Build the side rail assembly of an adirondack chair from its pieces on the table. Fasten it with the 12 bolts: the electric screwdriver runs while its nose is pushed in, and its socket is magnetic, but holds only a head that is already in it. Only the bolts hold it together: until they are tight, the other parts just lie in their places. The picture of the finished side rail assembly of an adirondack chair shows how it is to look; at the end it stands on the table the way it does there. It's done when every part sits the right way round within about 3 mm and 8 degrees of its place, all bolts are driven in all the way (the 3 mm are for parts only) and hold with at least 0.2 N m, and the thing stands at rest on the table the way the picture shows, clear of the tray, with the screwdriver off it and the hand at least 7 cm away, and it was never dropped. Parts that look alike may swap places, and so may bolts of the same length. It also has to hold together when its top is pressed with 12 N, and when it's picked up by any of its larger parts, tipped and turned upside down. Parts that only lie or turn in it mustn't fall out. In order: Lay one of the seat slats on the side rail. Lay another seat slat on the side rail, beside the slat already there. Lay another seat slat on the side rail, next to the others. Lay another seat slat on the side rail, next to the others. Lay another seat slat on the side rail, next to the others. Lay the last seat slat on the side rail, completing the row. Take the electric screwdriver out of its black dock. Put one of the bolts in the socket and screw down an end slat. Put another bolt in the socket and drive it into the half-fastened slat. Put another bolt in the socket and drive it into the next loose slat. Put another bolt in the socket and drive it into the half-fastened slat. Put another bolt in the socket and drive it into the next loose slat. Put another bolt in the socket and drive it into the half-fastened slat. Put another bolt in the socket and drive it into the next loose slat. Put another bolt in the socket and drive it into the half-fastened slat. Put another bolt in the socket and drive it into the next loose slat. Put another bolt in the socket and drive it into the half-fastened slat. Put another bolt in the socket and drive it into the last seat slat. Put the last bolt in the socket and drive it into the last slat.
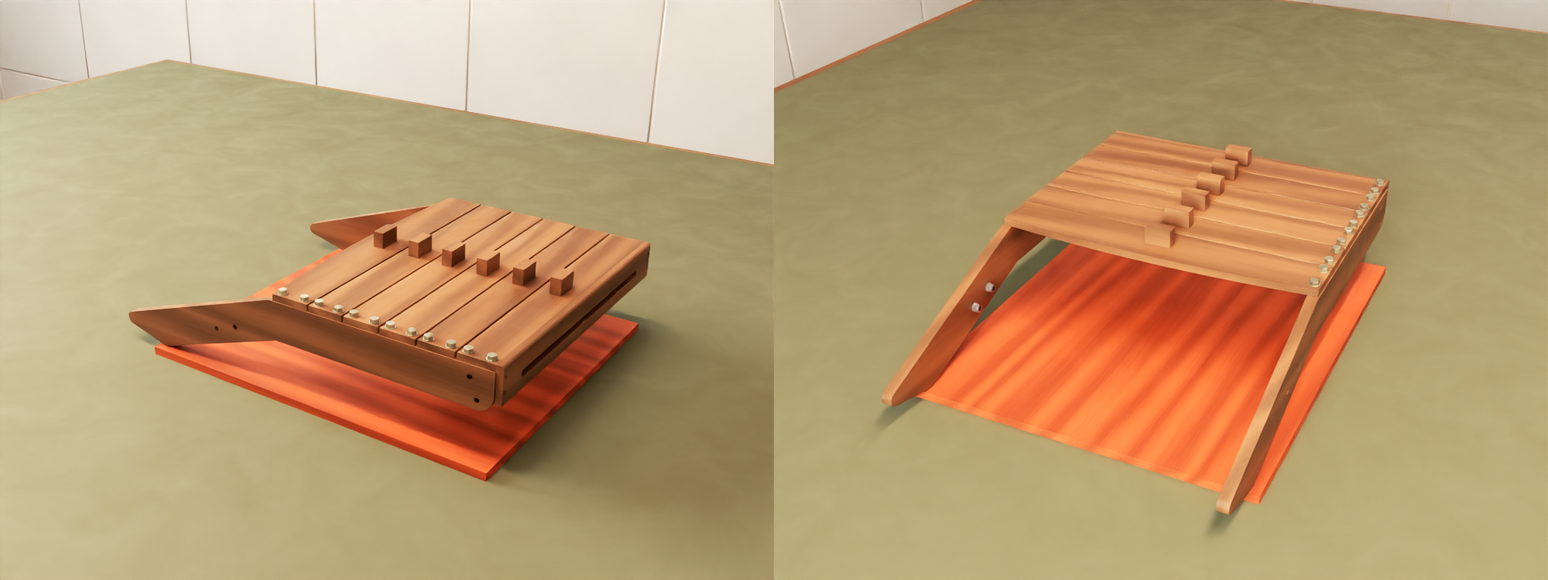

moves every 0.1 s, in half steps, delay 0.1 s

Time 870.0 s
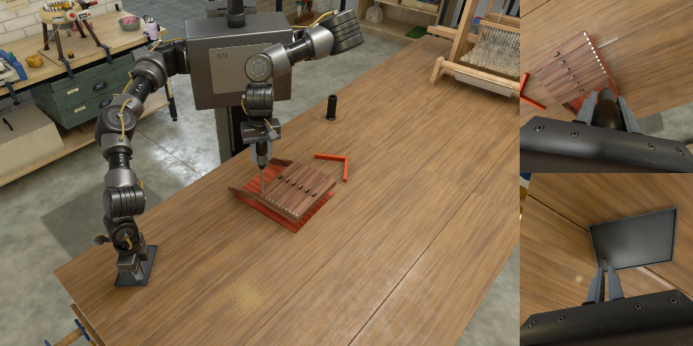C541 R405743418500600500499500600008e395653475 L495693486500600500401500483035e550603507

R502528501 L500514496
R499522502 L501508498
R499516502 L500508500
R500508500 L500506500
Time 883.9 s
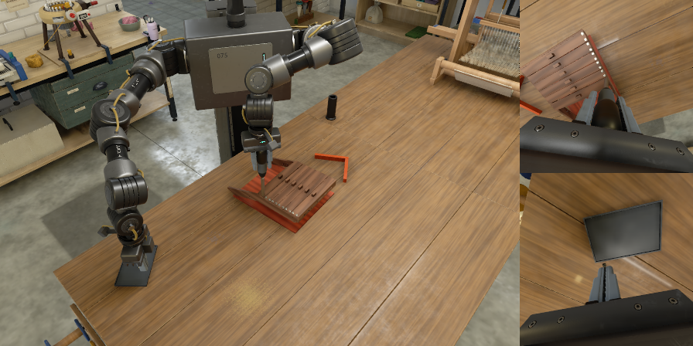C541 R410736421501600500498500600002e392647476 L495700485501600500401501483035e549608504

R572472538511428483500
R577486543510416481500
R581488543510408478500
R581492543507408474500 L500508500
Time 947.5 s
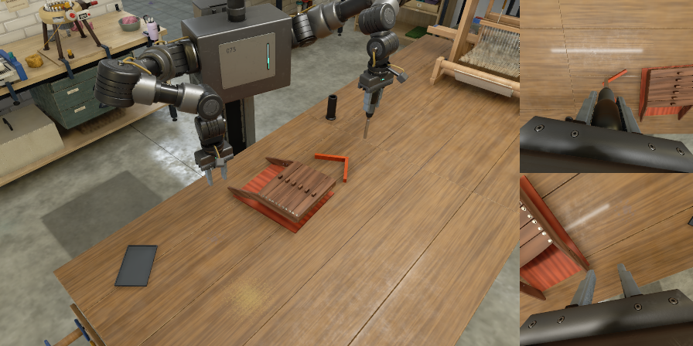C541 R462716489500600501418500443040e410618474 L590681542500600500418500443035e613599599

R514500501499496498500 L506498516 B474498583
R506500501 L500496507502498499500 B474498584
B475498582
R495500499500502500500 L497496495500500500500 B476498577
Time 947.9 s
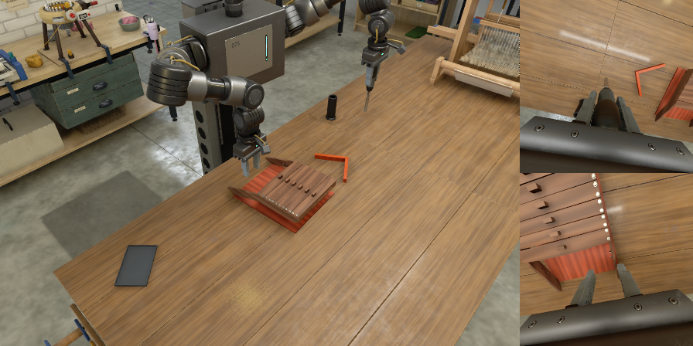C541 R489716501500600500436500423040e442618473 L597681586500600500436500423035e606600646

R488500495 L496498487500504500500 B478498572
R481500491500504500500 L497498477 B480498566
R477500489500506500500 L495498470500506500500 B483499557
R470502486500508500500 L496498461500506500500 B485499548
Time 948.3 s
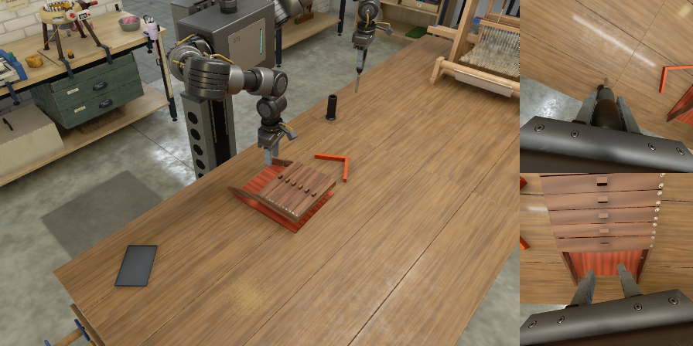C541 R505716515500600500453500412040e465618477 L594681620500600500452500412035e590599680

R468502482500508500500 L496498455500508500500 B488499540
R464502480500508500500 L497498455500508500500 B491499531
R463500481500510500500 L498498453500510500500e502488453 B494499519
R459500479500510500500 L500500449500512500500
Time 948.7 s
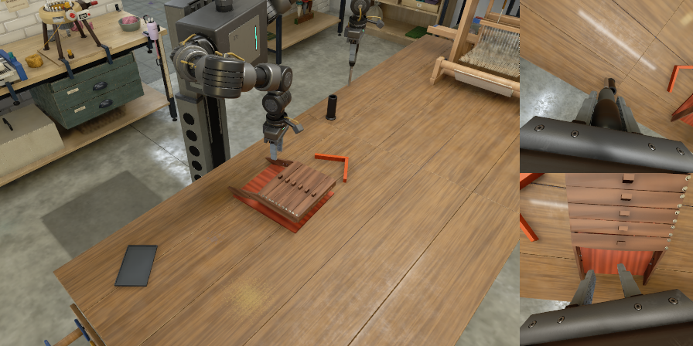C541 R508716520500600500459500409040e472619479 L590681631500600500459500409035e580599691

R460500479500510500500 L501498447500510500500
R466502480500508500500 L498498454500508500500
R478500488500506500500 L499498470500506500500
hold
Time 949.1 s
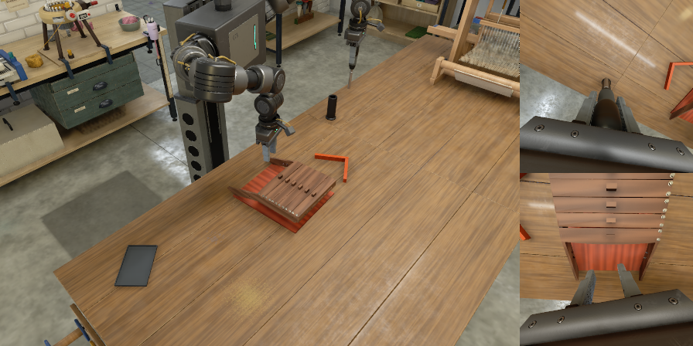C541 R501716518500600500454500411040e466620477 L589681624500600500454500411035e579597684

L500498500
R498500502
hold
L500498498
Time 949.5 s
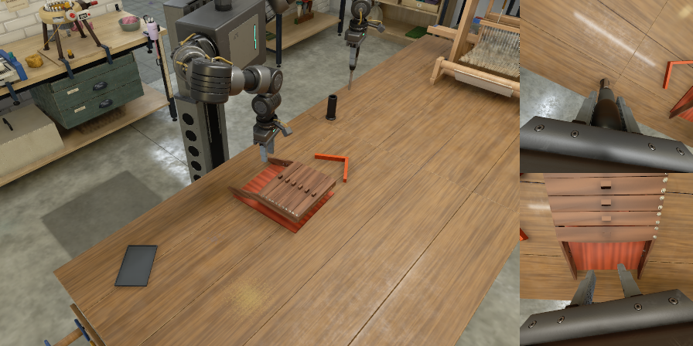C541 R500716518500600500453500412040e464620476 L589681623500600500453500412035e579597683

hold
hold
B500500500
hold
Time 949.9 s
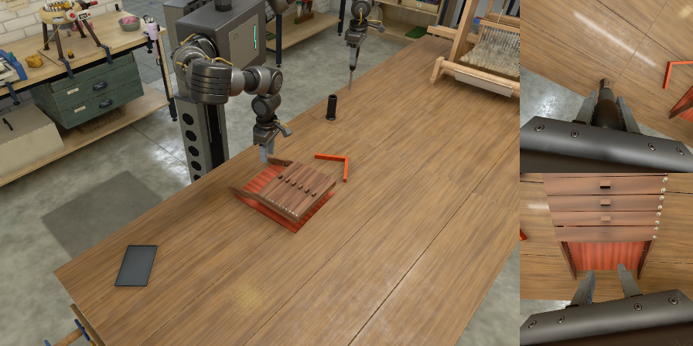C541 R500716517500600500453500412040e464620476 L589681623500600500453500412035e579597683

hold
hold
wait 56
R498494498 L496500501
R497486494 L491502504
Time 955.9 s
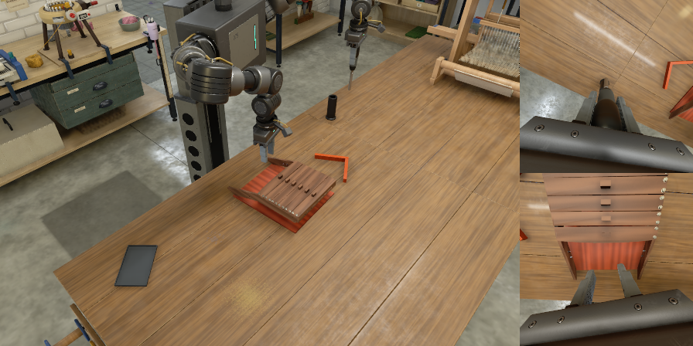C541 R500716517500600500453500412040e464620476 L589681623500600500453500412035e579597683

R496472487 L479504510
R493458481 L470508513
R489442473 L459512520
R488430470 L451516523
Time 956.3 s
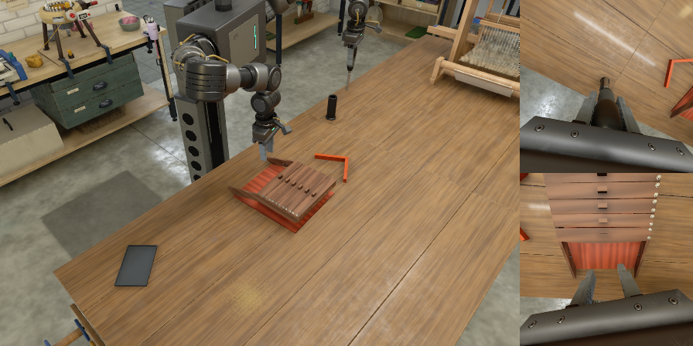C541 R499713516500600500453500412040e460617475 L587682624500600500453500412035e579598684

R488428468 L449514523
R490434469 L455514520
R491450475e462474505 L464512515
R495466483 L475508510
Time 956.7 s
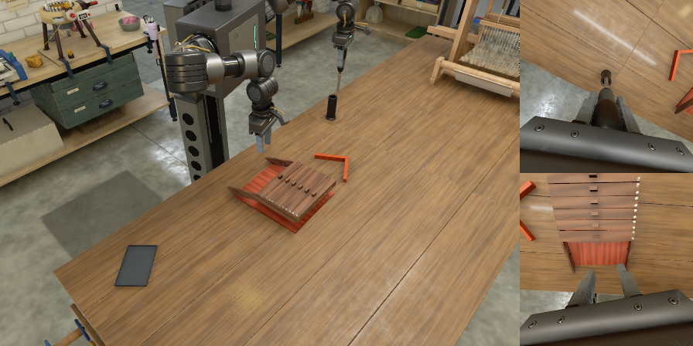C541 R497698509501600500453500412040e449612475 L577685628500600500453500412035e580599688

R496480491 L485504507
hold
hold
hold
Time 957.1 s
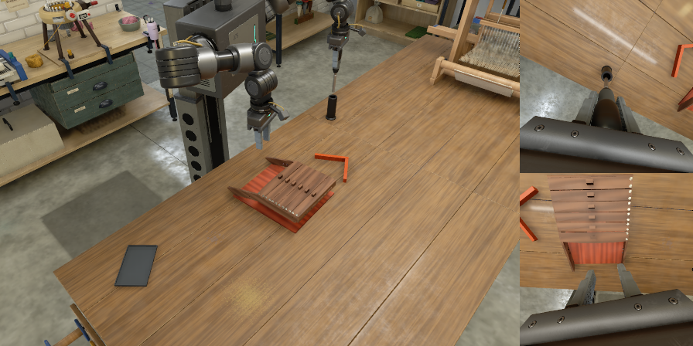C541 R496694507500600500453500412040e446609476 L573687630500600500453500412035e580600689

hold
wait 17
L500504498
L500510498
L499526496
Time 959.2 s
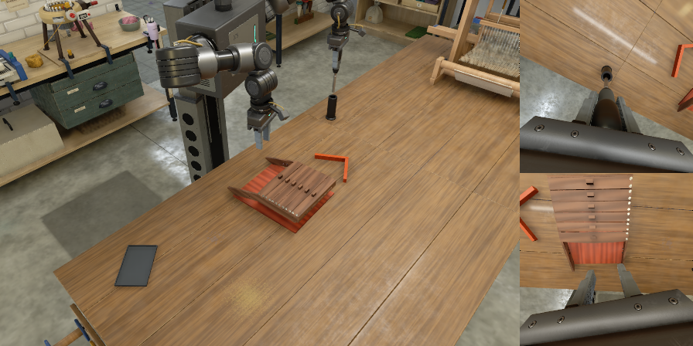C541 R496694507500600500453500412040e446609476 L573688630500600500453500412035e580600689

L501540496e512520486
L500558498
L500568498
L498574500
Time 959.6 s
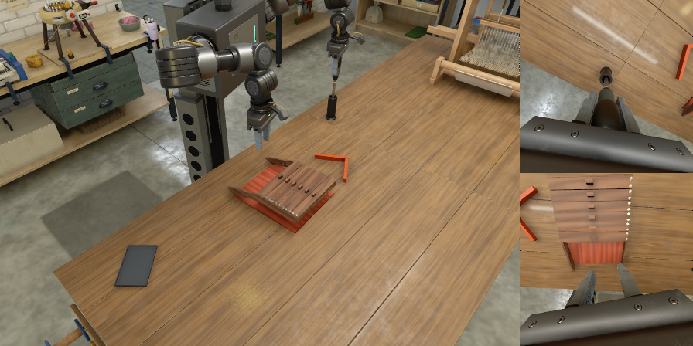C541 R496694507500600500453500412040e446609476 L574696629500600500453500412035e582604686

L500574500
L500568502
L500558502e516538487
L498544502
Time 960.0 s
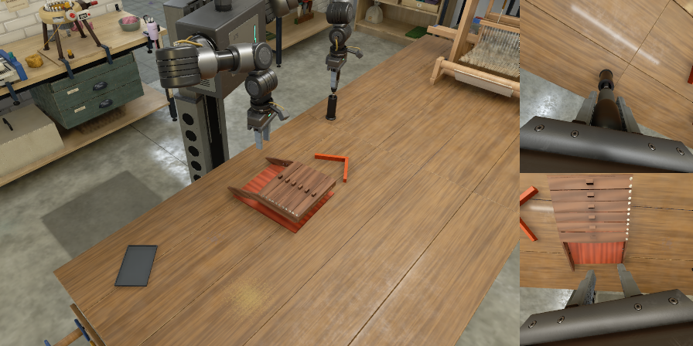C541 R496694507500600500453500412040e446609476 L574710629500600500453500412035e587614683

L498536500
L498526500
L500516500
L500510500
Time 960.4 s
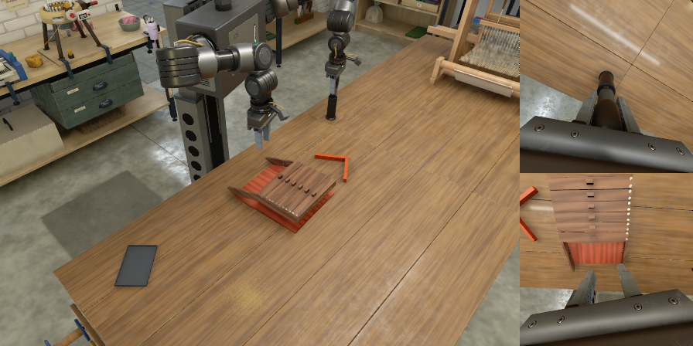C541 R496694507500600500453500412040e446609476 L573717629500600500453500412035e589619681

hold
hold
hold
hold
L500500500
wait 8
L500502500500500500521
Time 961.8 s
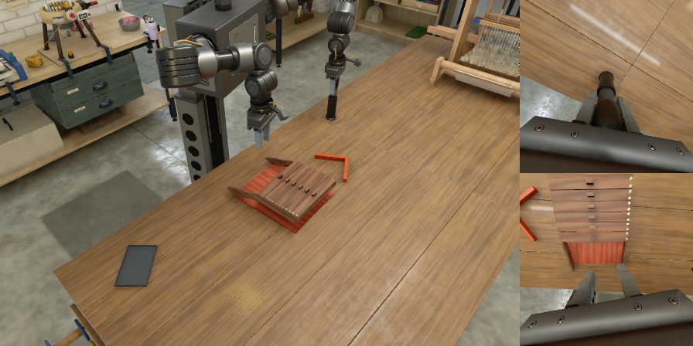C541 R496694507500600500453500412040e446609476 L573718629500600500453500412035e589620681

hold
hold
hold
L500498500
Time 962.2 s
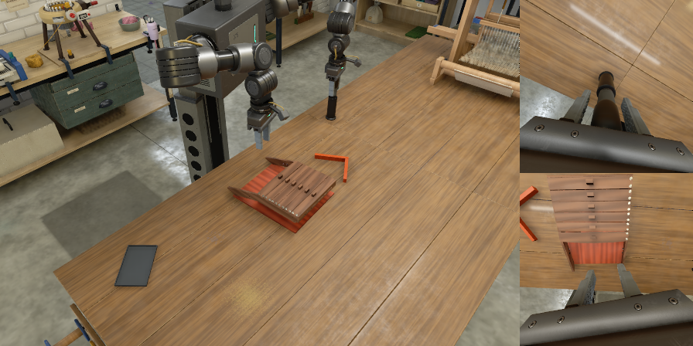C541 R496694507500600500453500412040e446609476 L574719629500600500453500412056e589620681

L500490500
L500476500
L500458502
L500440502e482454515
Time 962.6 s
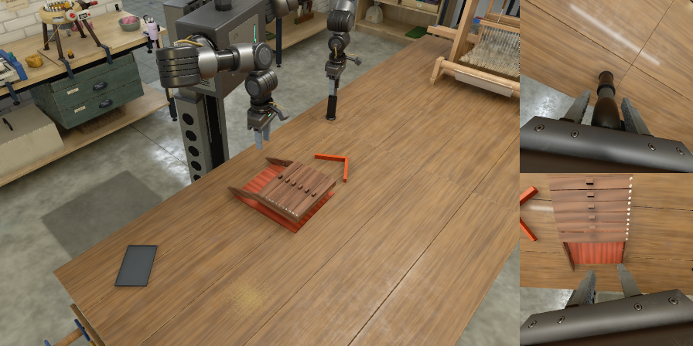C541 R496694507500600500453500412040e446609476 L574716629500600500453500412056e589619681

L500424500
L500412500
L500414500
L500426500
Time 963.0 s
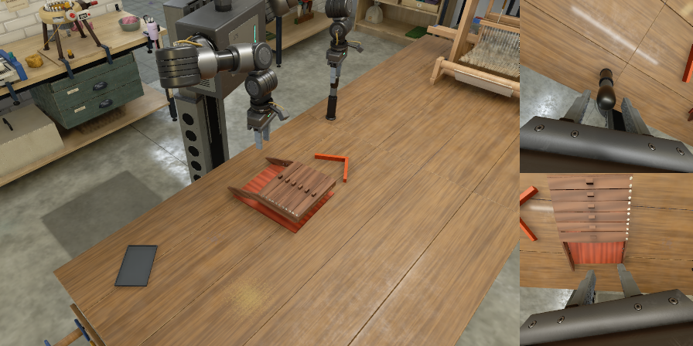C541 R496694507500600500453500412040e446609476 L574701629500600500453500412056e585610685

L500446500e481462509
L500462500
L500482500
hold
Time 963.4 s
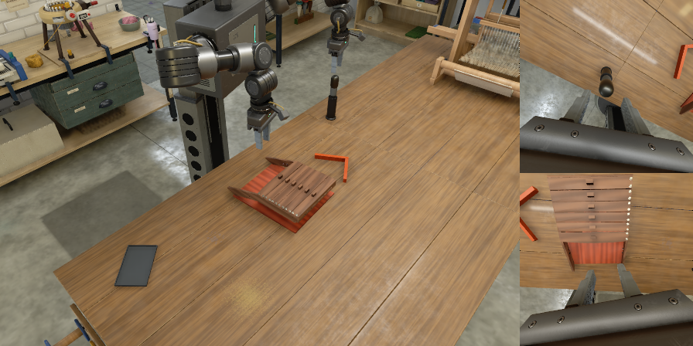C541 R496694507500600500453500412040e446609476 L574692629500600500453500412056e581602687

hold
hold
hold
hold
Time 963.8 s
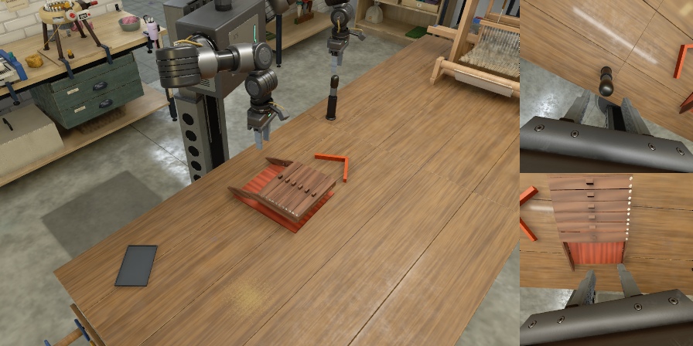C541 R496694507500600500453500412040e446609476 L574691629500600500453500412056e581601687

hold
hold
hold
hold
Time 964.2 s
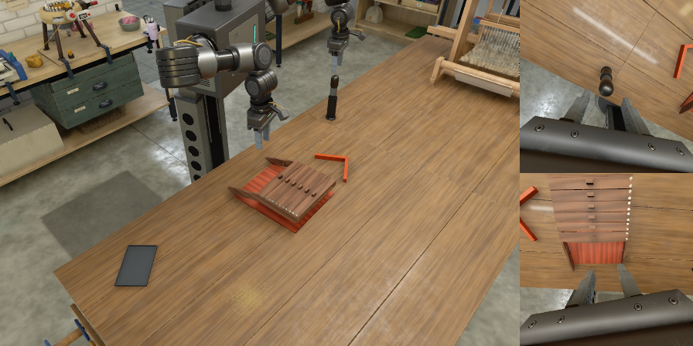C541 R496694507500600500453500412040e446609476 L574691629500600500453500412056e581601687

done
